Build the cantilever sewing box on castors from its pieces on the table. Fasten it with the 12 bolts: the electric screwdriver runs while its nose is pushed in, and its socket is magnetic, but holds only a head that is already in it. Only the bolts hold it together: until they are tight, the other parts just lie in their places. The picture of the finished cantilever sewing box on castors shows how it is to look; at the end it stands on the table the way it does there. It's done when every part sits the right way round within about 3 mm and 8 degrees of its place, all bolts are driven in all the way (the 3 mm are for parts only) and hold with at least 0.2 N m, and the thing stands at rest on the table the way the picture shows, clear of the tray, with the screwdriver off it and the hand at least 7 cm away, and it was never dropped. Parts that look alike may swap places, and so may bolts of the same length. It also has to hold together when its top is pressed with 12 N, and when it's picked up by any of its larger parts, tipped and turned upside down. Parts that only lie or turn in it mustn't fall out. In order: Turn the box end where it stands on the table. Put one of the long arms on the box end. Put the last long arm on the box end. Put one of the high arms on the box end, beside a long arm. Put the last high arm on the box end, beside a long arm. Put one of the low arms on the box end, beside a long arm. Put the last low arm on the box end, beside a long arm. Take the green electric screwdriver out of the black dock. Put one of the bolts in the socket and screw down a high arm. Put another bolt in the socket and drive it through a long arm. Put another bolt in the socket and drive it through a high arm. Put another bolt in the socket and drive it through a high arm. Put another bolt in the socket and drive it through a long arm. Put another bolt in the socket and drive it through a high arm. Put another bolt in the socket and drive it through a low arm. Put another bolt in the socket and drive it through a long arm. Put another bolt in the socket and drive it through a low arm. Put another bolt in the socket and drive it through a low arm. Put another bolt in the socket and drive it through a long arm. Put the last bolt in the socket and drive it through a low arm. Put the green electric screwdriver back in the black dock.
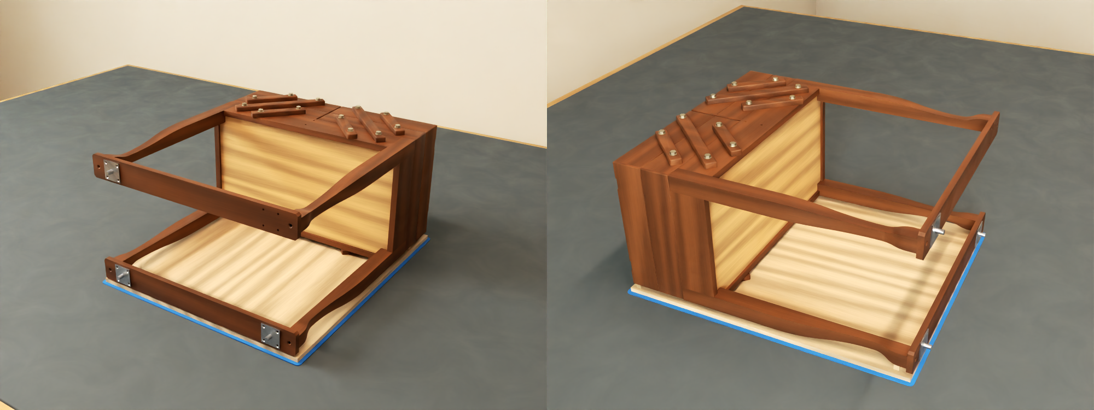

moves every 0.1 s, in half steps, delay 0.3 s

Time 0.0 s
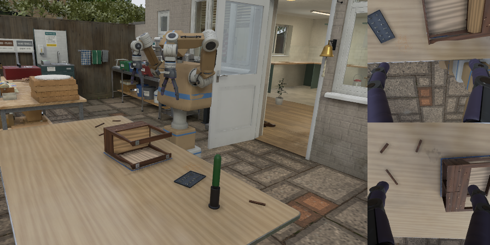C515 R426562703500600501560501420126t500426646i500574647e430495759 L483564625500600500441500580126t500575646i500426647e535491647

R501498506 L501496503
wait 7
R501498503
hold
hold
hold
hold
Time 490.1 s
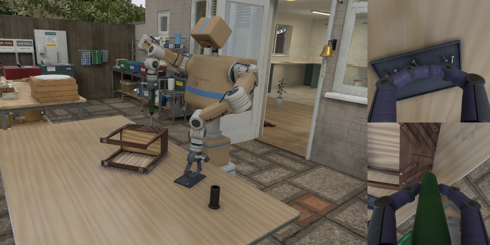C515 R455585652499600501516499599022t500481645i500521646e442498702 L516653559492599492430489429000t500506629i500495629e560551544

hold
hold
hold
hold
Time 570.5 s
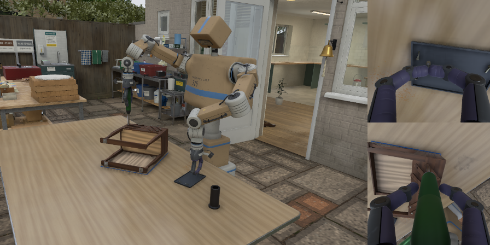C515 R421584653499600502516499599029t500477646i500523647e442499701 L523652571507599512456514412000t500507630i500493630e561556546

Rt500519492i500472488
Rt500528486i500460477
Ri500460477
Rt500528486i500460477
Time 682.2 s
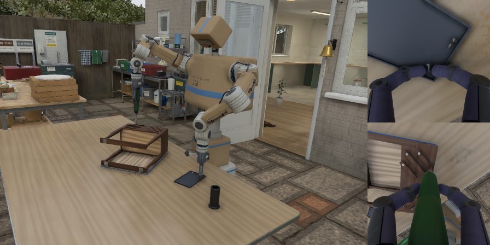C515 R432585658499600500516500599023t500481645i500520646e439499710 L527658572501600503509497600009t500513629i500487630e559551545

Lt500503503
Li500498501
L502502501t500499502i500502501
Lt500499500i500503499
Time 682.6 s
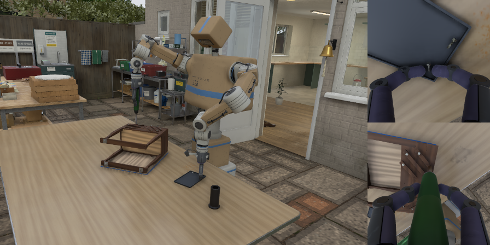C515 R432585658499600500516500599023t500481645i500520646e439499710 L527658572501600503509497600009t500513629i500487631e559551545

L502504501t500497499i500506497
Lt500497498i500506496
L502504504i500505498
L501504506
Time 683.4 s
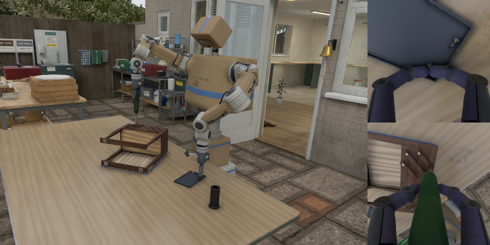C515 R432585658499600500516500599023t500481645i500520646e439499710 L527658571501600502509498600000t500509628i500492628e559552545

Lt500498500
Li500503500
Lt500498499i500503499
Lt500498499
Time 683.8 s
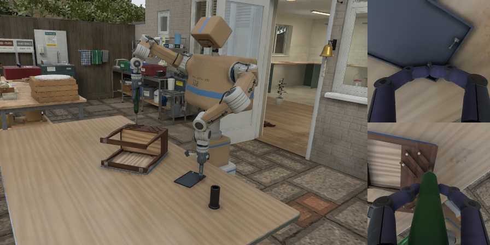C515 R432585658499600500516500599023t500481645i500520646e439499710 L527658571501600502509498600000t500508628i500494628e559552545

Lt500499499i500502499
Lt500501500i500500499
Lt500502500i500498500
L501498503t500502500i500497500
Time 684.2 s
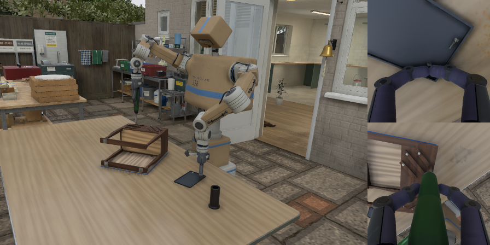C515 R432585658499600500516500599023t500481645i500520646e439499710 L527658571501600502509498600000t500508629i500494629e559551545

hold
L499498502
hold
L499500502i500499501
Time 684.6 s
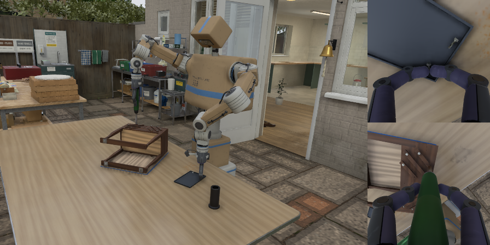C515 R432585658499600500516500599023t500481645i500520646e439499710 L527658571501600502509497600001t500510629i500492628e559551545

L499502502t500501501i500498503
Li500497503
L499504502t500496501i500502502
Li500503502
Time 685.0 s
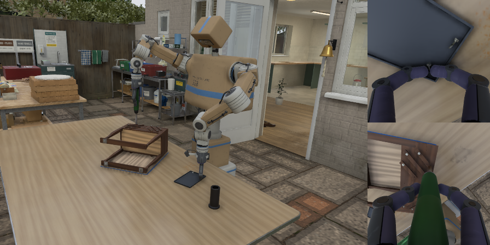C515 R432585658499600500516500599023t500481645i500520646e439499710 L527658571501600502509498600002t500510629i500492628e559552545

Lt500496501
L499506504t500497500i500503501
Lt500500499i500501499
L501504506t500498498i500504498
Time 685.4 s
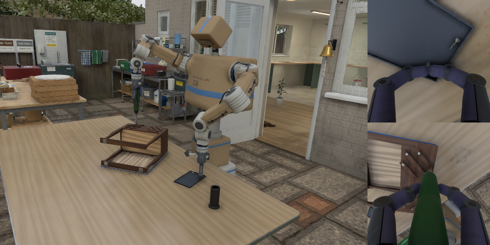C515 R432585658499600500516500599023t500481645i500520646e439499710 L527658571500600502509498600000t500507630i500493630e559551545

hold
L501500506i500505498
L501498506
L501494503
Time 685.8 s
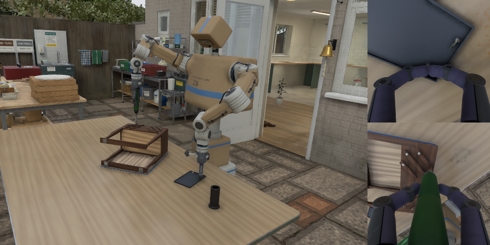C515 R432585658499600500516500599023t500481645i500520646e439499710 L527658571500600502509498600000t500507629i500493629e559552545

L501492503
L501490503t500497499i500505497
L501490503
hold
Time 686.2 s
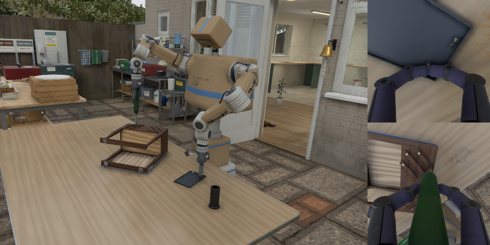C515 R432585658499600500516500599023t500481645i500520646e439499710 L527657571501600502509498600000t500507629i500493630e559551545

hold
hold
hold
hold
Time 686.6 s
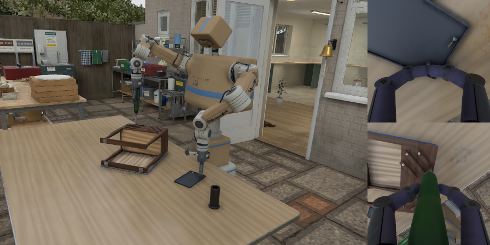C515 R432585658499600500516500599023t500481645i500520646e439499710 L527656571501600503509497600000t500507630i500493630e559550545

L501496503t500496497i500508495
L499492502t500492495i500514491
L499486502t500491494i500515490
L499484502t500490494i500516489
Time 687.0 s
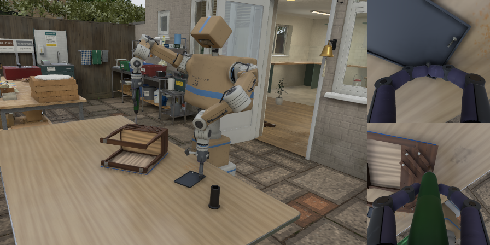C515 R432585658499600500516500599023t500481645i500520646e439499710 L527656571501600503509497600000t500507630i500493630e559550545

L501484503i500517488
L501486503t500490493
L499488502
hold
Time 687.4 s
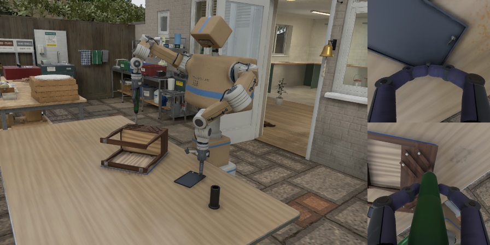C515 R432585658499600500516500599023t500481645i500520646e439499710 L527654571500600503509497600000t500506630i500493630e559549544

hold
Lt500492495i500514490
Lt500495497i500511493
Lt500497498i500507495
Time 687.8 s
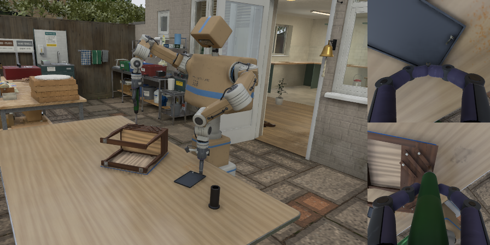C515 R432585658499600500516500599023t500481645i500520646e439499710 L527653571501600503509497600000t500506629i500493630e559548544

Lt500498499i500505496
Li500506496
Lt500497498i500507495
hold
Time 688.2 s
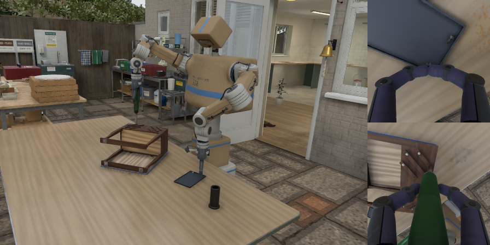C515 R432585658499600500516500599023t500481645i500520646e439499710 L527653571501600503509497600000t500506630i500493630e559548544

Lt500496498i500508494
Li500509494
Lt500495497i500510493
Li500511493
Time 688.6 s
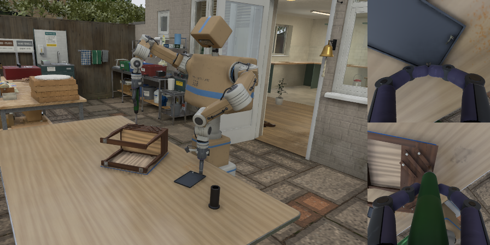C515 R432585658499600500516500599023t500481645i500520646e439499710 L527653571501600503509497600000t500506630i500493630e559548544

R501518506 L501490503500496500500t500494497i500511492
R501514506 L501478503502488501500t500494496i500512491
R501510506 L499472502504466501500t500493496i500513491
R499508504 L499474502507438500500i500514490
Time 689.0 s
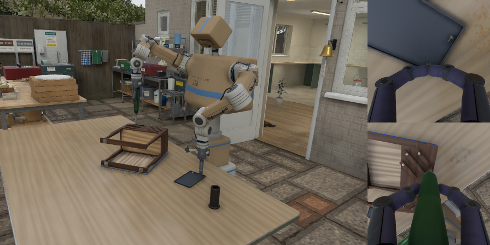C515 R432585658499600500516500599023t500481645i500520646e439499710 L527652571501600503508497600000t500506630i500494630e560548544

R501504506 L494480506512420500500t500492495
R502500504 L490486508513412499500i500515489
R502496504499498502500 L486488510514410497500i500516488
R501494506 L483488511516410498500t500491494
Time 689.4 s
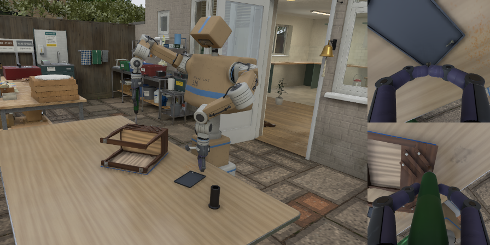C515 R432585659499600500516500599023t500480645i500520646e439499710 L526647572498600508470492595000t500506630i500493630e565547542

R501486506 L485486509517410497500i500517487
R503474507497498501500e513476506 L486486510519410493500
R509464504495494504500 L486488510519412489500e508502498
R523464498491486506500 L486488510522412488500
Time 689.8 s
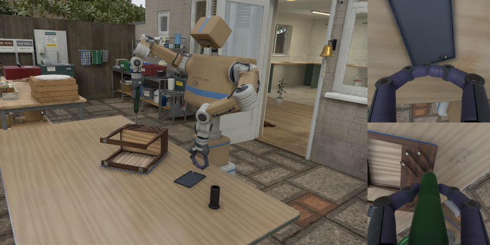C515 R432583659499600500515500599023t500480645i500520646e440498711 L523645573492598516419485556000t500506630i500494630e570548541

R540476490487480506500 L485486509522412488500
R550488485484474506500 L486488510522412488500
R557498482483472508500 L485488512523414487500t500494496i500513490
R561500480483470508500 L485488509525414483500t500496498i500509493
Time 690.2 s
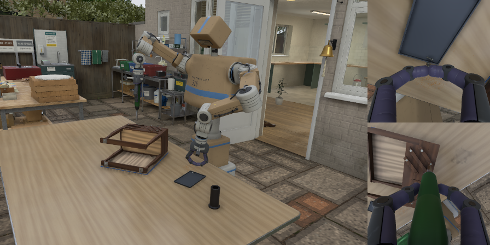C515 R435578658496600495508505600023t500480645i500520646e442493714 L520643575488597523401487503000t500506629i500494630e572549541

R561502480480468508500 L485488509528414480500t500499500i500505496
R556502480480468508500 L485488509529418478500
R555504478480466508500 L483488511530416476500
R555504478480466508500 L485488509529416478500
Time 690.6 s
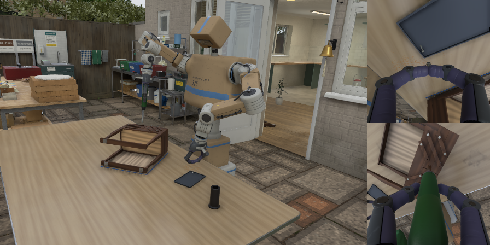C515 R448578653492598480484518597023t500480645i500520646e441493718 L516641577482593531422505438000t500506629i500494630e576552541

R554504480481468507500 L485488509530418476500e509506501
R555506478478468507500 L486488510534418474500
R553508477478466507500 L485488509536420471500
R550508478480466508500 L483488511537420469500
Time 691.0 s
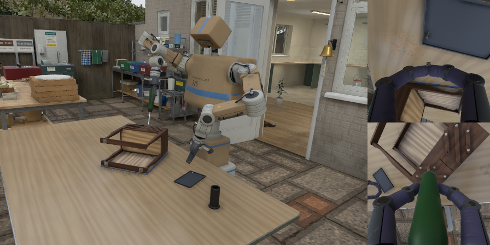C515 R459580648493593465461530587023t500480645i500520646e441494718 L512639579476589538473531409000t500506630i500494630e578554541

R546508477480468508500 L483488511537424469500
R547510476480468508500 L486488510538422468500
R549516470480466508500 L488488511538424468500
R550526461480466508500 L485488512539424463500
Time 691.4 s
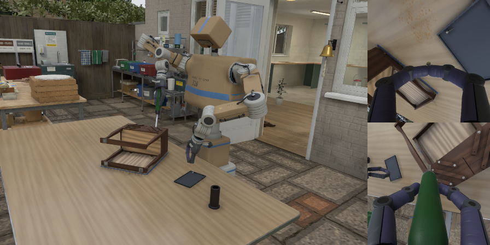C515 R468581643497588452442537573023t500480645i500520646e439497715 L509637581472585544525551418000t500506630i500494630e579556542

R551534455480468508500 L485488512540428461500
R553538451479468510500e486576455 L483488511542430461500
R557540454479468510500 L485488509542432461500
R560544453478466507500e491598470 L485488512545430460500
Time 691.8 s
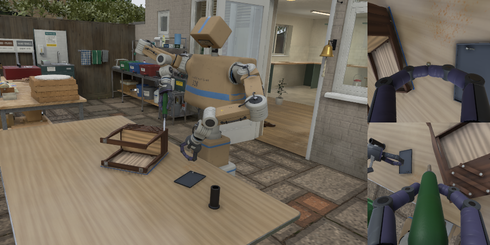C515 R479587634505579439423542548023t500480645i500520646e436509706 L505634583466579551578554468000t500506630i500494630e580560543

R553544456481472507500 L487490513541436463500e501514506
R540542457485478505500 L490486512535446468500
R529532464491486503500 L490482515523464479500
R515528477 L496484521511484490500
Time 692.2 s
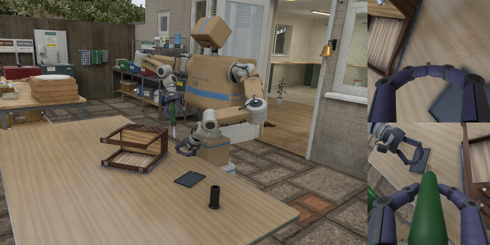C515 R491597623515571431412542524023t500480645i500520646e435526698 L502633585461573557592531524000t500506630i500494630e581563544

R508512488 L496484517
L499490509
hold
hold
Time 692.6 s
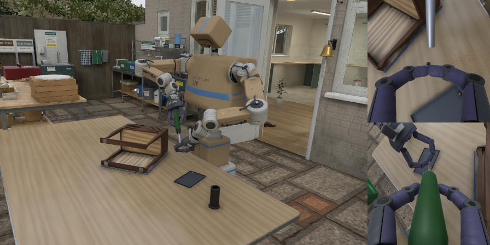C515 R495602617518569430411541517023t500480645i500520646e436536695 L500630587459570558589518541000t500506630i500494630e582563545

R501498503
hold
R501496503
hold
hold
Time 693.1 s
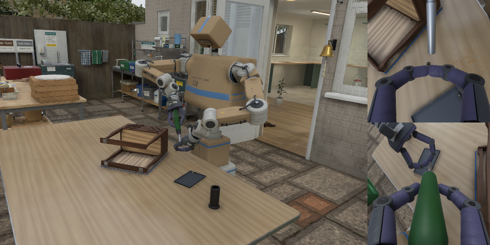C515 R495603617518568429411541517023t500480645i500520646e436536695 L500629588459570558589519541000t500506630i500494630e582563545

hold
L501496503498498499500
L501496506
L502494511500500500500
L503494514
L501494513
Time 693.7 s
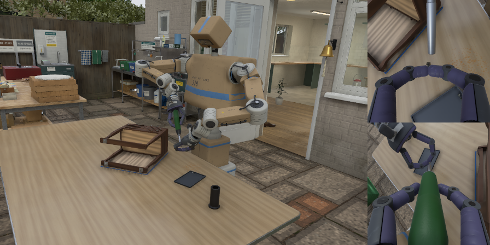C515 R495602617518568429411541517023t500480645i500520646e436536695 L500629588458571557589518542000t500506630i500494630e582563545

L500492512
L501492510
L502492508
L501492506
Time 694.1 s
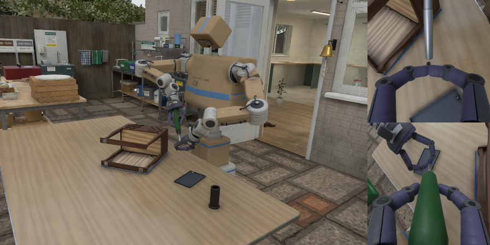C515 R495602617518568430411541517023t500480645i500520646e436536695 L501628590459571557589518542000t500506630i500494630e582564545

L499494504
L499494504
L499494504
hold
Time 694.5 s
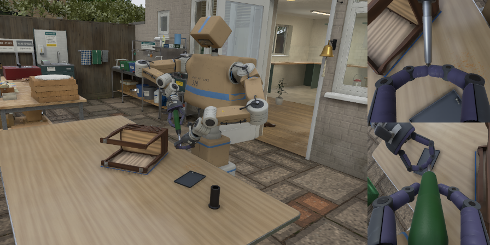C515 R495602617518568429411541517023t500480645i500520646e436536695 L501628591459571557589518542000t500506630i500494630e582564545

L499496504
hold
hold
hold
hold
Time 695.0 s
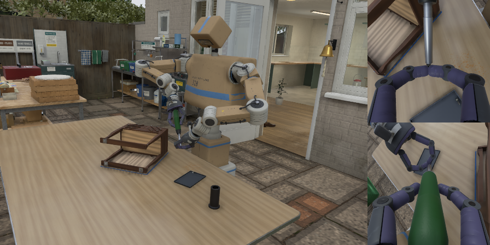C515 R495602617518568429411541517023t500480645i500520646e436536695 L500627591459571558589518542000t500506630i500494630e582564545

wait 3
R501496503501506496500
R501498503502512489500 L502496504
R501498503503518481500
R502496501505524474500 L499496504
R502496501506526473500
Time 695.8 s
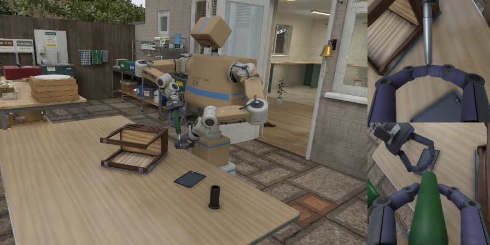C515 R495602617518568429413544521023t500480645i500520646e437536695 L500627591459571558589518542000t500506630i500494630e582564545

R502496501506526473500
R502496501506526473500 Li500506495
R502496501506528473500 Li500507495
R501496503506528473500 Lt500498499i500508494
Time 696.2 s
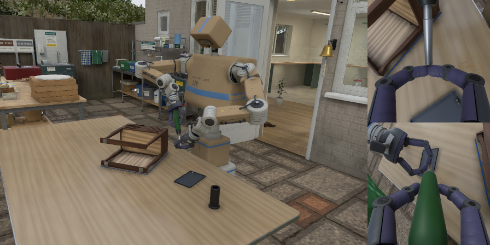C515 R495602616518568429425556535023t500480645i500520646e436538696 L500627591459571558589518542000t500506630i500494630e582564545

R501496503506526473500e500500500 Lt500497499
R501496503506526473500 L501496506i500509493
R502496504506526473500 Lt500496498i500510492
R503494502506526473500 Li500511492
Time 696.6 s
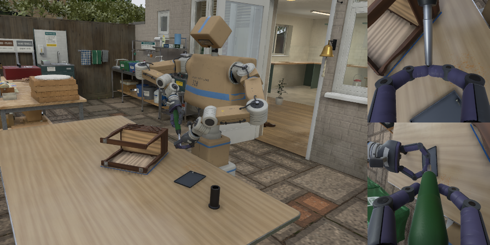C515 R495602616518568429449569552023t500480645i500520646e436540696 L500627591458570558589519542000t500506630i500494630e582564545

R502496501506526476500 Lt500495498i500511491
R502496501506526476500 Li500512491
R502496501506526473500 Lt500494497i500513490
R501496503506528473500
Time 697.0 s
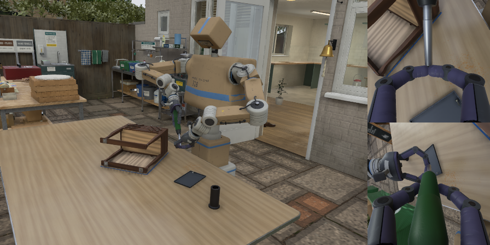C515 R496602616518567428474573563023t500480645i500520646e436541696 L500627591459571557589519542000t500506630i500494630e582564545

R498496503506528473500 Li500514489
R501494503508526474500 L501498503t500493496i500515488
R501494503508526474500 Li500516487
R501494503506526476500 Lt500492496
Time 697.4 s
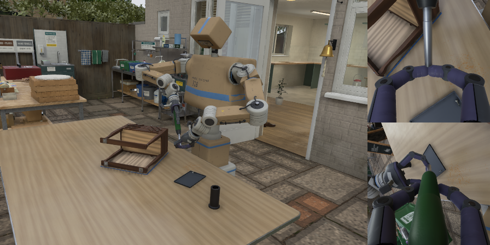C515 R495602616517567428501573569023t500480645i500520646e436542696 L500627591458570558589519542000t500506630i500494630e582564545

R499496504505522477500 Li500517486
R499496504504516483500 Lt500495498i500515489
R499496504501510491500 Lt500498499i500511491
R499496504499498502500 Lt500500501i500507494
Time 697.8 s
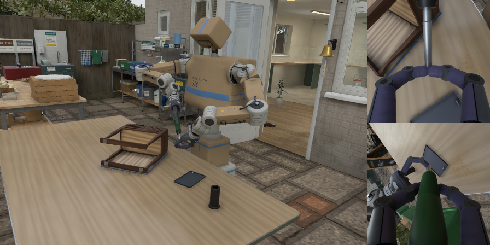C515 R495602616517568429526567570023t500480645i500520646e437543696 L500627592459570558589518542000t500505629i500493630e582564545

R499496504498490511500 L502496501i500506495
R499496504497488515500 L502496504
R501496506497490512500 L502494504t500499500i500507494
R499496504497494508500 Li500508493
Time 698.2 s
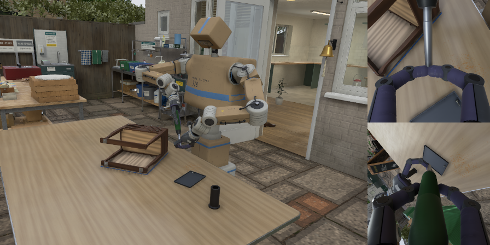C515 R495602616517568428528566570023t500481645i500520646e436544697 L500627591459571558589518542000t500506629i500494630e582564545

Lt500498499i500509493
R501496503 Li500510492
Lt500497499
Lt500496499i500512491
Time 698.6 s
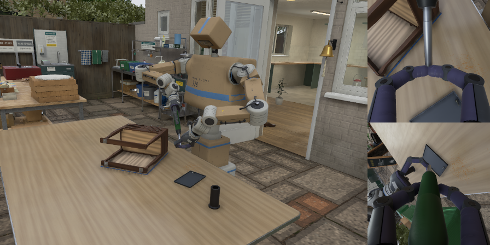C515 R495602616517567428520569570023t500481645i500520646e436543697 L500627592459571557589518542000t500506630i500493630e582564545

Lt500496498i500513490
Lt500495498
Li500514489
Li500515488
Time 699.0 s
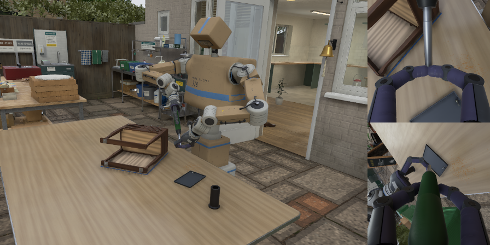C515 R495602616517567428520569570023t500481645i500520646e436543697 L500627592459570558589518542000t500505629i500493630e582564545

Lt500494497i500516487
hold
Li500517486
Lt500493496i500518485
hold
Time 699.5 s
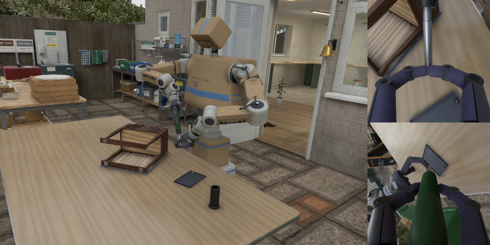C515 R495602616517567428520569570023t500481645i500520646e436543697 L500627592459570558589518542000t500505629i500493630e582564545

Lt500492496i500519484
L499498504t500495497i500513490
Lt500499499i500503498
Lt500502500i500499500
Lt500504500i500496500
